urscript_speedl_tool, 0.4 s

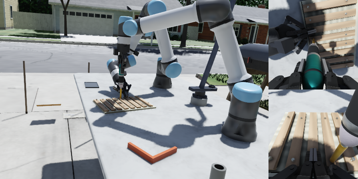R -23 407 1362, 40 52 -75, -88 0 -47, 0. L -56 250 1337, -2 100 0, 31 0 -95, 29. Camera 443, 2 26 96, 100 -7 0

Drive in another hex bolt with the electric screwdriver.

speedl(in_tool([0.000, 0.000, 0.000, 0.00, 0.00, 0.00]), a=5) # right
rq_move(255) # right
speedl(in_tool([0.001, 0.000, 0.005, 0.00, 0.00, 0.00]), a=5) # left
rq_move(196) # left
